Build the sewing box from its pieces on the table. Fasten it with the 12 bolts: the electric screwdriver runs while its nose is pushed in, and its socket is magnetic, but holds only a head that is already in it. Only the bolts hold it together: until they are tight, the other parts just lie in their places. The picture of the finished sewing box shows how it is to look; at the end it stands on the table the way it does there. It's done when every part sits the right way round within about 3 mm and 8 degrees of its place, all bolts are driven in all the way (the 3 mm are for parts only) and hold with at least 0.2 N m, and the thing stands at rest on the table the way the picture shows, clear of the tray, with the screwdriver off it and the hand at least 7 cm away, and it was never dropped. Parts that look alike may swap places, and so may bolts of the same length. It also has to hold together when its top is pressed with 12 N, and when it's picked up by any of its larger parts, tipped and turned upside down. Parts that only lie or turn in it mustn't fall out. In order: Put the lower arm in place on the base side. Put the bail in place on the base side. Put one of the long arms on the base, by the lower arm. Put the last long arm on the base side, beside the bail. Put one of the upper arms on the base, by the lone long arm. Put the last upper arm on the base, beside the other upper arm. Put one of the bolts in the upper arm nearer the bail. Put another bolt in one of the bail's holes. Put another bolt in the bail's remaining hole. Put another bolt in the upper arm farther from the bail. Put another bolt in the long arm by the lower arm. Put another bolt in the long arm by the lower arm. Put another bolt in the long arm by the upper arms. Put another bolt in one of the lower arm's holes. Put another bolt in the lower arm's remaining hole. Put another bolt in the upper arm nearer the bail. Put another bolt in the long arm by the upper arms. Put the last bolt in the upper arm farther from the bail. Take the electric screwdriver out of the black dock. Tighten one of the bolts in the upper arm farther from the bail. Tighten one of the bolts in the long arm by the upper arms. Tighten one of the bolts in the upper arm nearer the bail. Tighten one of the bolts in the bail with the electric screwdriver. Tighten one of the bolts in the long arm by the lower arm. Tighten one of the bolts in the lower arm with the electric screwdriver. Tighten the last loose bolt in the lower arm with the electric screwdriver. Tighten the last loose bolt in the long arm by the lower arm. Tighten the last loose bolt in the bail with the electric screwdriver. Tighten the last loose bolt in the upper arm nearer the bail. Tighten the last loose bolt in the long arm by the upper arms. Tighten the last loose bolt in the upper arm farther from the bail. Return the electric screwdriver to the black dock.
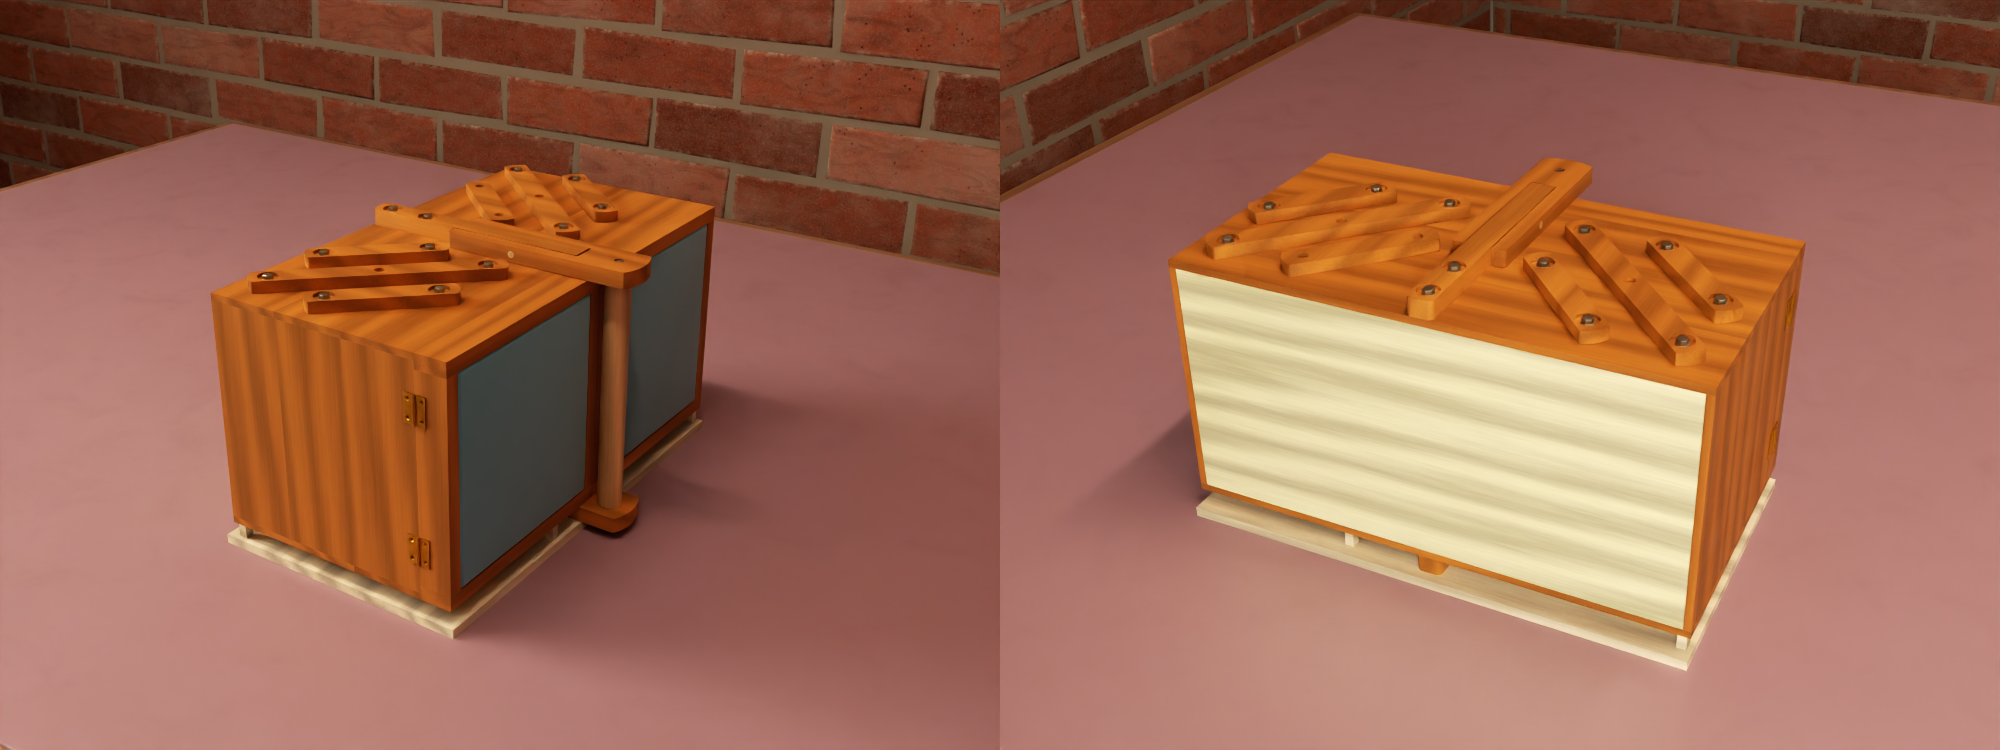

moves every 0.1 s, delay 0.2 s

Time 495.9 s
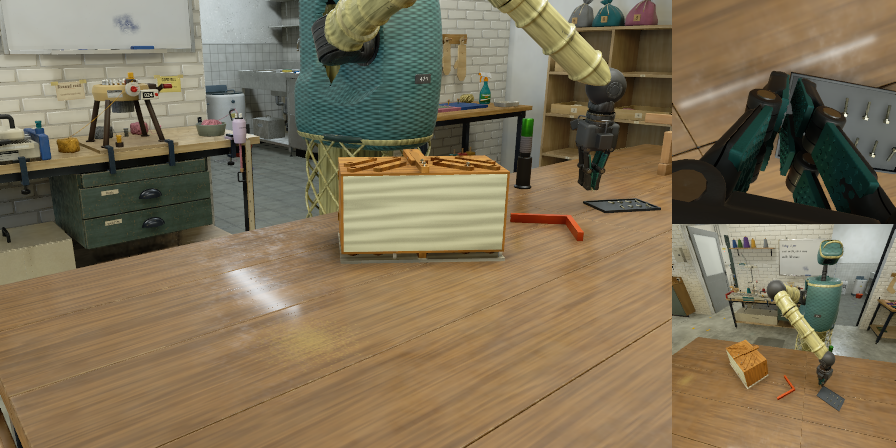C517 R657579604499599516600500504006e561450588

R467478465516506500500
R467480466516506499500e449520480
R468480469516506499500
R467481469515506499500e455520487
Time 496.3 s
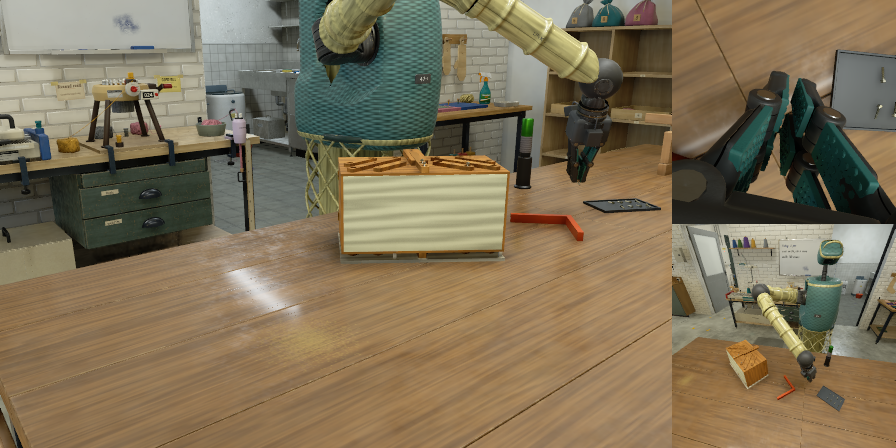C517 R643570590503592538600499495006e537457576

R467481467515506498500
R467481465516506498500
R467479465516506498500e465518494
R467481466515505497500
